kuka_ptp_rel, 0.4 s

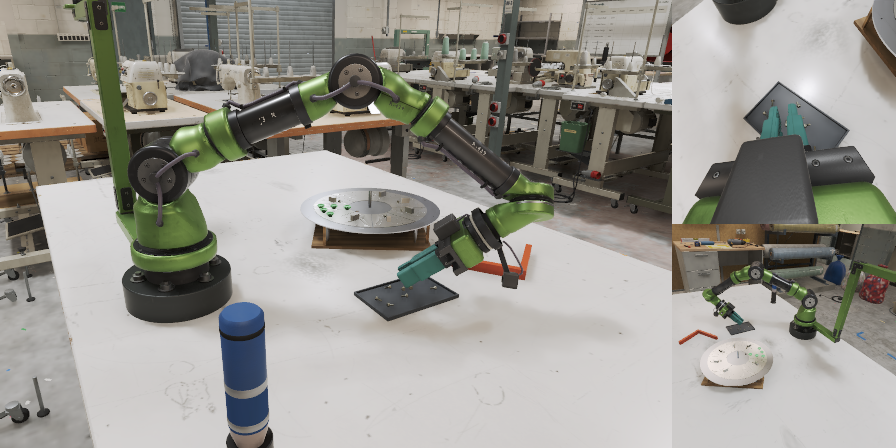R joints 31 61 -8 67 -121 -133 50, 315 -204 45, -58 54 -61, 68 73 0, 13. Camera -172 -743 401, 51 79 -35, 84 -54 1

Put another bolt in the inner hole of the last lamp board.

PTP_REL {A1 0.00, A2 0.26, A3 -0.11, A4 -0.02, A5 -0.22, A6 0.39, A7 -0.40}
